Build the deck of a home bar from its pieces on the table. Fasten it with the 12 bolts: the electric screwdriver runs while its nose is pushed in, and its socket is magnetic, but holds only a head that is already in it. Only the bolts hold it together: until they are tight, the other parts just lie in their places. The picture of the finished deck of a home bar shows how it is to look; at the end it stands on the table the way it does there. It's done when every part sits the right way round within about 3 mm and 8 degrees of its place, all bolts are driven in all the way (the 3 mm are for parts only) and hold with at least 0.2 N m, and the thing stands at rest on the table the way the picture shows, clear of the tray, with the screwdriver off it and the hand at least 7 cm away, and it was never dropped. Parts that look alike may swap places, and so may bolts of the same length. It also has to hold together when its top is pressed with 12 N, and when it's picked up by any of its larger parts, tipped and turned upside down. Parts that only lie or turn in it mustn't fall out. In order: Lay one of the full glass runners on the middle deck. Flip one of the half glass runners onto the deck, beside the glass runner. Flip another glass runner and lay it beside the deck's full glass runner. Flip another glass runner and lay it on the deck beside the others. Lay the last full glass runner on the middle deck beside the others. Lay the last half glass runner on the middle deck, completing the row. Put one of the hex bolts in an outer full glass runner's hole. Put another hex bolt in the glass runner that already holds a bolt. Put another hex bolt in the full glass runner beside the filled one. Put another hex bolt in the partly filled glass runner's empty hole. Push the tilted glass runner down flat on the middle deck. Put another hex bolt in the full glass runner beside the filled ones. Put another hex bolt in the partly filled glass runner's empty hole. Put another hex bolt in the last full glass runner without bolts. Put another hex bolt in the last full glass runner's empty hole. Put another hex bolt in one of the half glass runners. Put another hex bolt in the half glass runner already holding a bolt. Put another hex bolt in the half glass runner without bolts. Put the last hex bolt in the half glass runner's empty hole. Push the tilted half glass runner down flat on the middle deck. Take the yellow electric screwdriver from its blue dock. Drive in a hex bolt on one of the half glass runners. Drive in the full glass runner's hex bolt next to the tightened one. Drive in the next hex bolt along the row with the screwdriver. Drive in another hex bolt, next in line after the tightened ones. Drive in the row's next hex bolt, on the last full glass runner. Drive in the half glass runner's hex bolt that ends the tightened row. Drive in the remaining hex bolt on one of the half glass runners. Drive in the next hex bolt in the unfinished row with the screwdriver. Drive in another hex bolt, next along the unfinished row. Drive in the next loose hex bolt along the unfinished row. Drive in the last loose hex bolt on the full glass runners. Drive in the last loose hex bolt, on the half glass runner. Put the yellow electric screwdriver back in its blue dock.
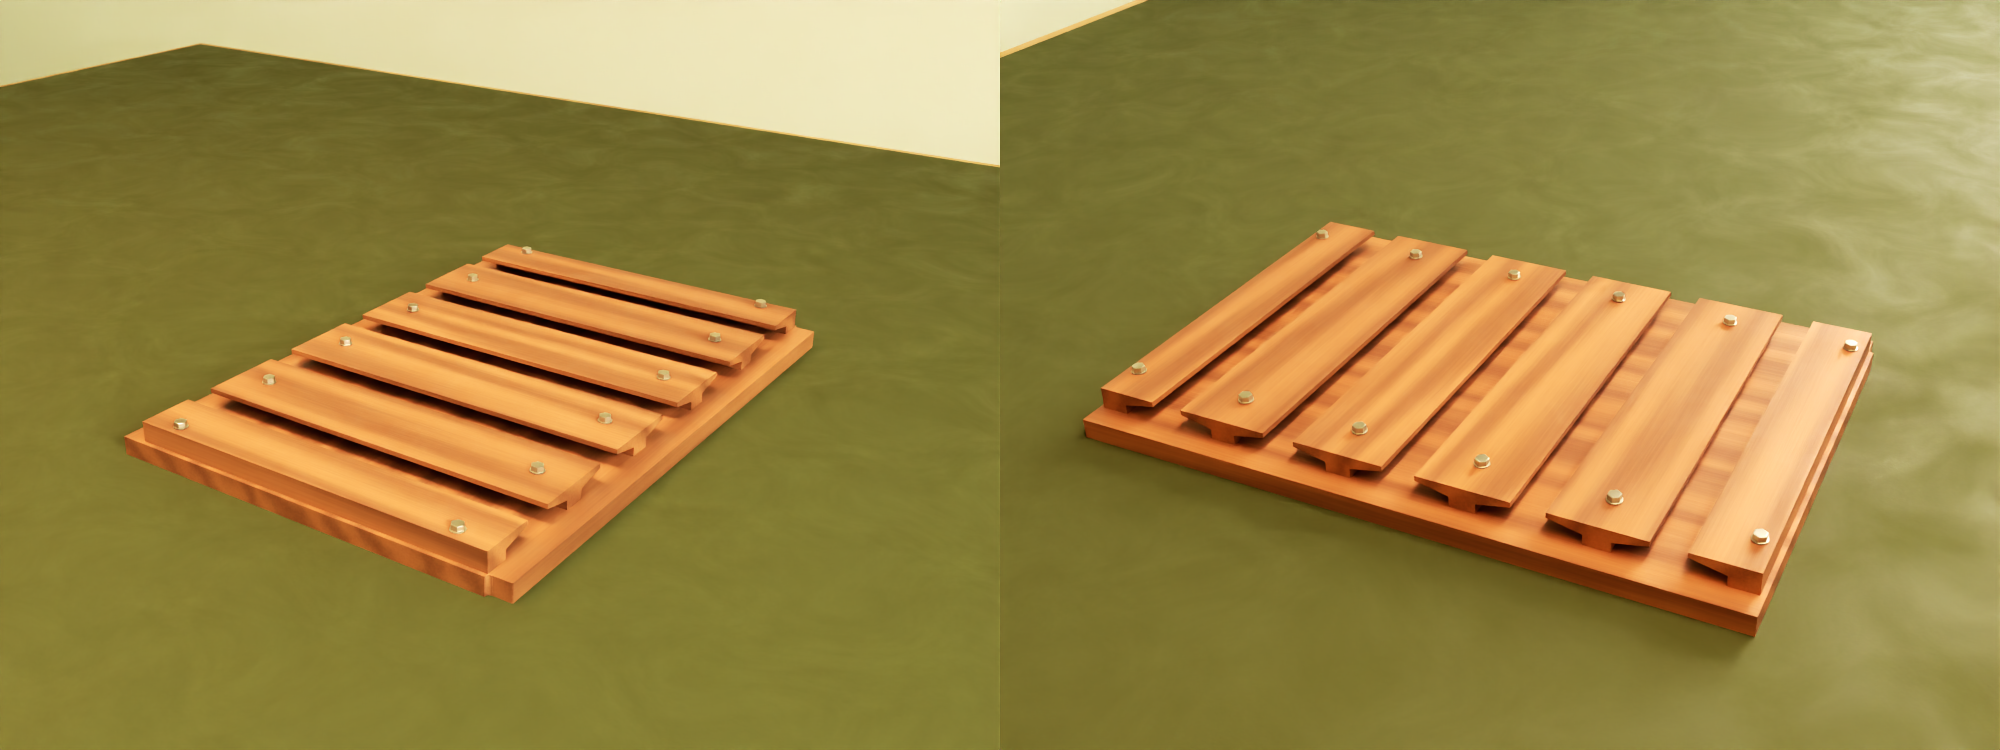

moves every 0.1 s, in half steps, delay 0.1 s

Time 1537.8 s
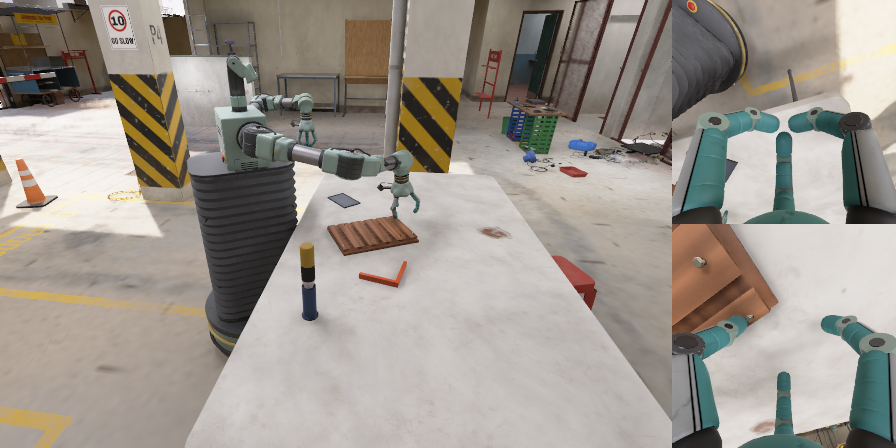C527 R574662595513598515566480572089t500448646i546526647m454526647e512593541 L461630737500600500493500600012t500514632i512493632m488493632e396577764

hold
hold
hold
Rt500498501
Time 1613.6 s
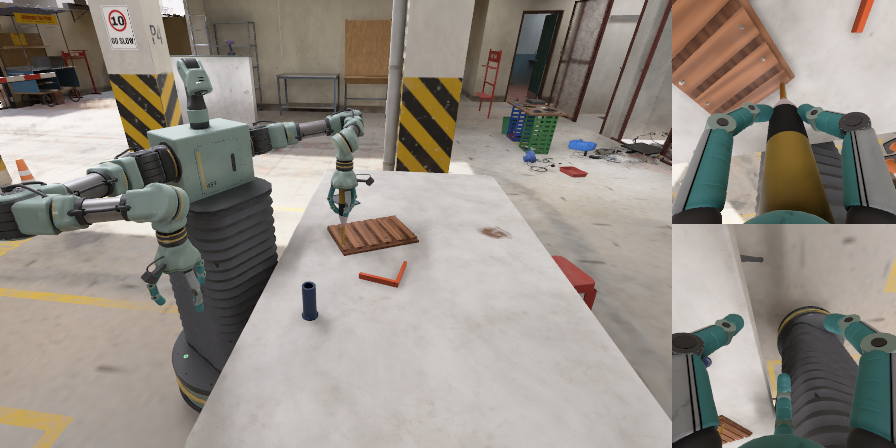C527 R413630414500600501426499568096t500444647i548528647m451528647e343572406 L508631530499600493525494403030t500525646i519489646m481488646e515570604

L498502502
L496502502
L496502500
L496502498i462522467
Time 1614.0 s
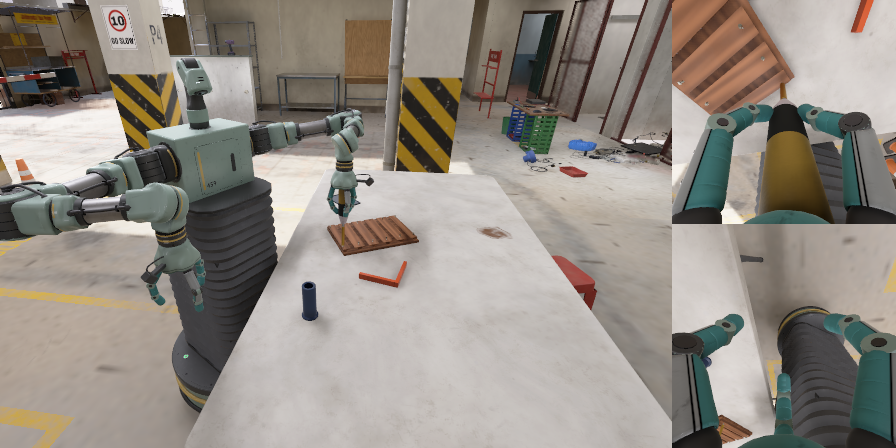C527 R413630414500600501426499568096t500444647i548528647m451528647e343572406 L508631530499600493525493403030t500525646i519490646m481489646e515570604

L496500498
L498500498
L498498498
hold
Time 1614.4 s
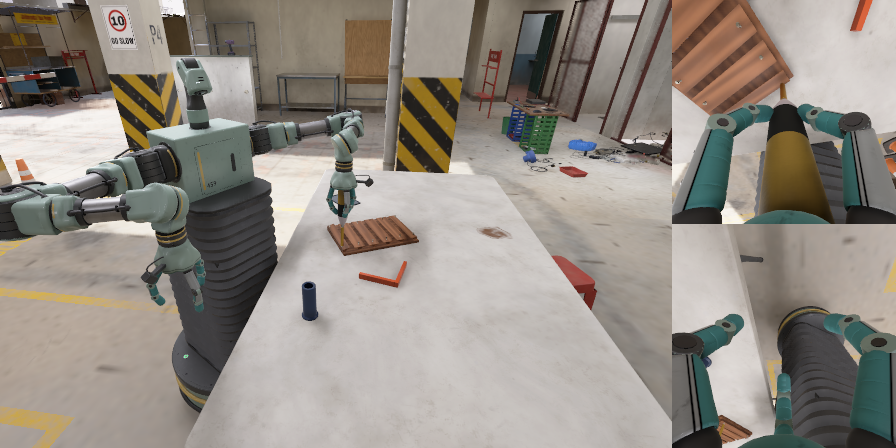C527 R413630414500600501426499568096t500444647i548528647m451528647e344572406 L508631529498600493525494403030t500525646i519489646m480489646e515570604

L498500500
L498500502500500498500
L498502502
L500504502502500496500
